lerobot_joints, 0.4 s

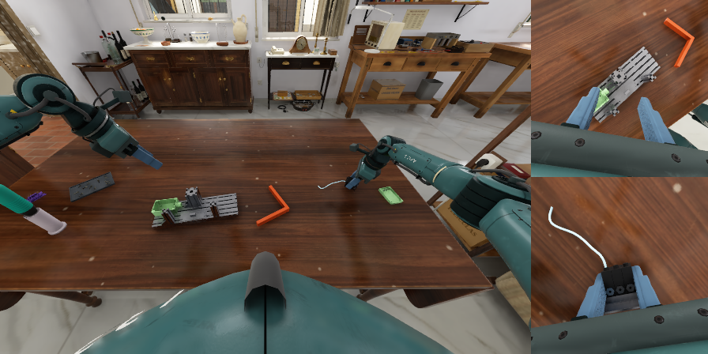R joints 68 36 -80 39 -84 66 -64, 612 -353 27, 14 25 -96, 87 -49 1, 35. L joints 72 70 -61 104 -84 80 -10, 480 306 258, 26 -33 -91, -68 -73 7, 55. Torso joints 391. Base. Head 0 45. Camera 111 0 561, 71 0 -71, 0 -100 0
{"right_j1.pos": 67.8, "right_j2.pos": 36.1, "right_j3.pos": -79.5, "right_j4.pos": 38.8, "right_j5.pos": -83.8, "right_j6.pos": 66.1, "right_j7.pos": -63.8, "right_grip.pos": 32, "left_j1.pos": 72.5, "left_j2.pos": 70.5, "left_j3.pos": -61.3, "left_j4.pos": 104.4, "left_j5.pos": -84.2, "left_j6.pos": 79.6, "left_j7.pos": -9.7, "left_grip.pos": 50, "t1.pos": 390.9, "forward.pos": 0.0, "left.pos": 0.0, "turn_left.pos": 0.0, "pan.pos": 0.0, "tilt.pos": 45.1}

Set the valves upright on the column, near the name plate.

{"right_j1.pos": 70.4, "right_j2.pos": 41.0, "right_j3.pos": -79.7, "right_j4.pos": 51.5, "right_j5.pos": -84.5, "right_j6.pos": 68.5, "right_j7.pos": -56.4, "right_grip.pos": 23, "left_j1.pos": 70.7, "left_j2.pos": 66.0, "left_j3.pos": -60.5, "left_j4.pos": 97.4, "left_j5.pos": -72.0, "left_j6.pos": 81.3, "left_j7.pos": 1.3, "left_grip.pos": 41, "t1.pos": 390.9, "forward.pos": 0.0, "left.pos": 0.2, "turn_left.pos": 0.0, "pan.pos": 0.0, "tilt.pos": 45.1}
